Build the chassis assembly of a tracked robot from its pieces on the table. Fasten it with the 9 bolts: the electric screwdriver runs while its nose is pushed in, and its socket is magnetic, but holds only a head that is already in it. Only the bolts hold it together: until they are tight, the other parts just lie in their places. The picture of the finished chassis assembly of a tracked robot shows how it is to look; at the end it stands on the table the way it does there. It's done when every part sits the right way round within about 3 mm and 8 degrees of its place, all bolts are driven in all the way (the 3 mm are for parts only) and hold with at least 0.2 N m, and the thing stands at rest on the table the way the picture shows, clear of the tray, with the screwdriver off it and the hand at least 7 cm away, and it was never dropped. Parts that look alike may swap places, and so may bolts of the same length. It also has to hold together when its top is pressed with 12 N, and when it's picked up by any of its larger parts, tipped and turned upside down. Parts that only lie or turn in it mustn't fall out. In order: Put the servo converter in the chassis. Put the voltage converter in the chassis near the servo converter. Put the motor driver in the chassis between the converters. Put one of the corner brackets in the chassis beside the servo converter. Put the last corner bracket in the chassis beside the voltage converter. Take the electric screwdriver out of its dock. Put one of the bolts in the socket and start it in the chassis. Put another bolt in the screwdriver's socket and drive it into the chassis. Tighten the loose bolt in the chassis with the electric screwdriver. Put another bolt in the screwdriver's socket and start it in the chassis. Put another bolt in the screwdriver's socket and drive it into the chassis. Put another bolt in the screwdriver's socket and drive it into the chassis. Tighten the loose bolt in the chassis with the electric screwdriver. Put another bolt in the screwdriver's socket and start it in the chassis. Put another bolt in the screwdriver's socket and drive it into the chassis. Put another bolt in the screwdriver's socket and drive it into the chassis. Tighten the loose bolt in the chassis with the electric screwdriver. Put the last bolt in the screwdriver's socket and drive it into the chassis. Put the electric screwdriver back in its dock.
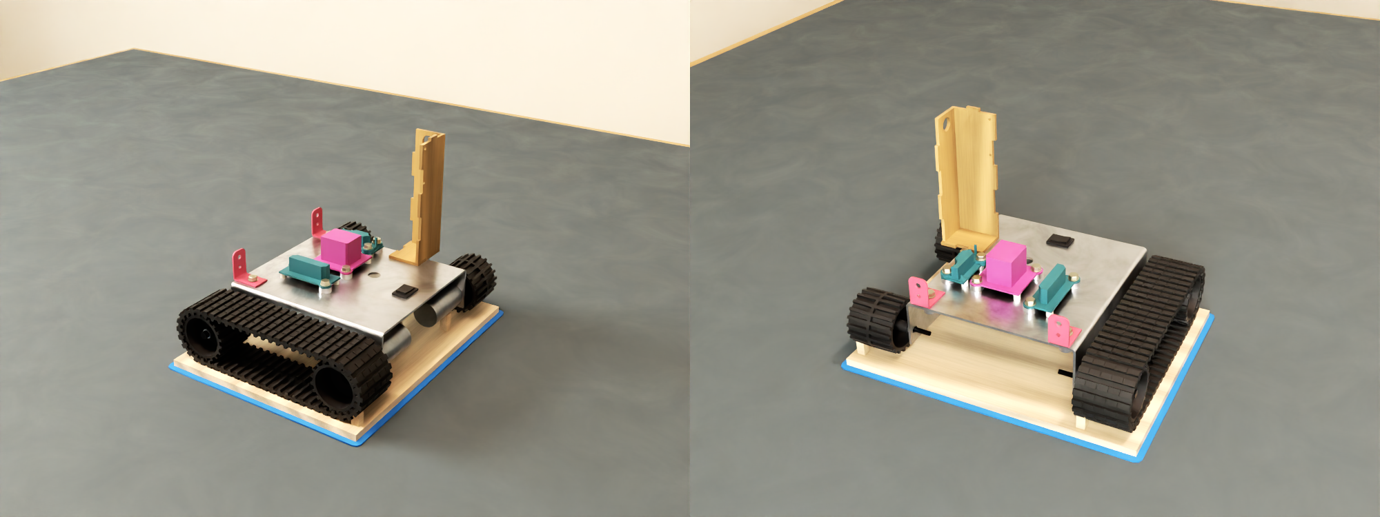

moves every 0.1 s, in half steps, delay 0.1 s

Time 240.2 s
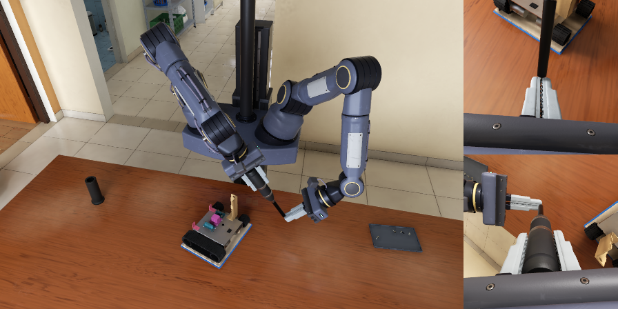C539 R518674426550587501416548474032e448588483 L539712426424565500499500600001e580600451

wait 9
L499498502500500500514
L499498502500500500508
hold
hold
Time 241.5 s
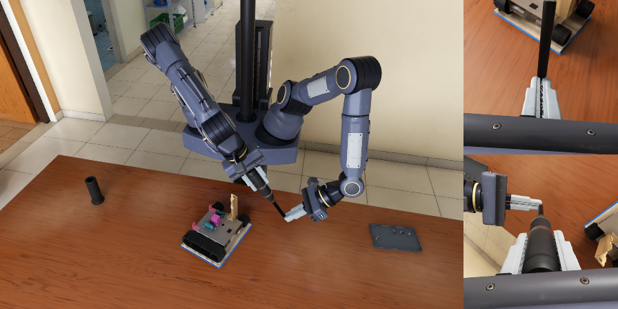C539 R518674426550587501416548474032e448588483 L539712426424565500499500600012e580600451

hold
R494490501 L502496501
R488480503 L509492502
R486472501 L513490503
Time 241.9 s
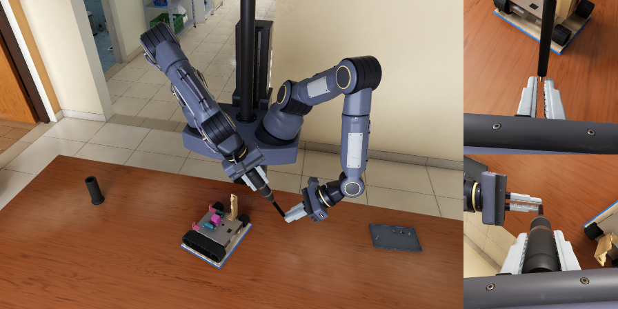C539 R517673426550587500416548474032e447588483 L540711426424565500499500600008e580599451

R488466503498500500500 L517490504498502499500
R497458503499500504500 L530496503494510493500
R505444503500500506500 L544502503491516488500
R507428504500500510500 L565508504485526483500
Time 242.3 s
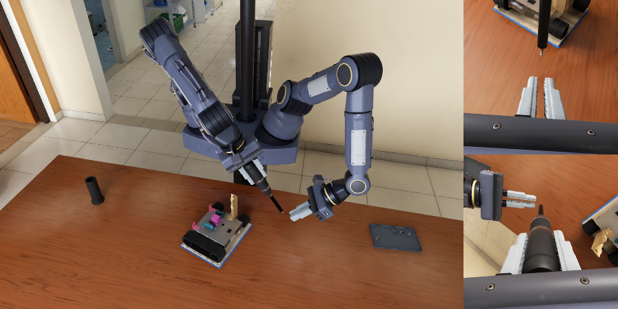C539 R516665426547588500415546474032e448585487 L546711426427568502506503600008e581598452

R501418506500500515500 L583512504483532480500
R488424509498500517500 L597514507482540478500
R468438514500500516500 L603514507482544476500
R445462520500500516500 L605514507484546477500
